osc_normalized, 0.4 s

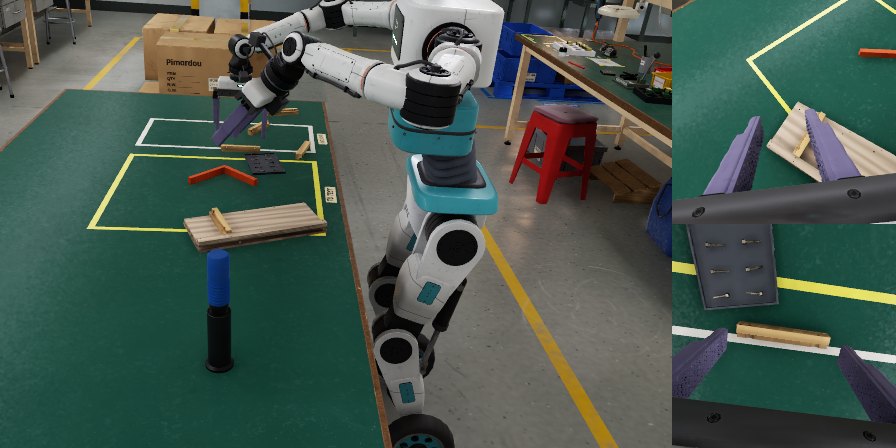R 549 -330 59, 0 0 -100, 100 7 0, 126. L 503 254 264, 58 -27 -77, -42 -91 0, 48. Base. Camera 314 1519 724, -4 -89 -46, -100 0 7

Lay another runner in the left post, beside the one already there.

[-0.006, -0.004, -0.063, 0.000, 0.000, 0.000, -0.97, 0.000, 0.000, 0.000, 0.000, 0.000, 0.000, 0.25, 0.000, 0.000, 0.000]
